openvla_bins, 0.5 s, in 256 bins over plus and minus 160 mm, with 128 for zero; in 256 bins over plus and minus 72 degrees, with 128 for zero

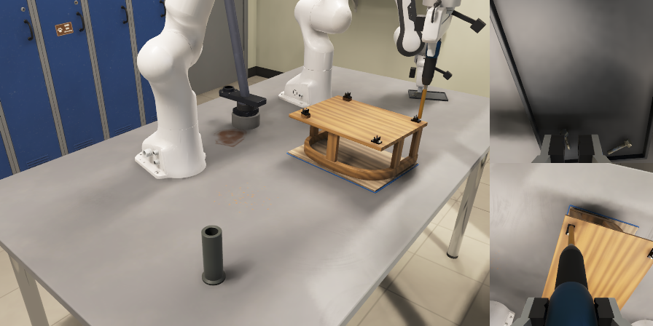R 491 -298 1142, 2 89 46, -50 41 -76, 34. L 733 -313 1828, 1 88 48, -38 44 -81, 10. Camera 620, 0 -88 -47

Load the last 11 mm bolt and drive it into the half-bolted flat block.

128 128 128 128 128 128 1 120 114 128 128 128 128 32
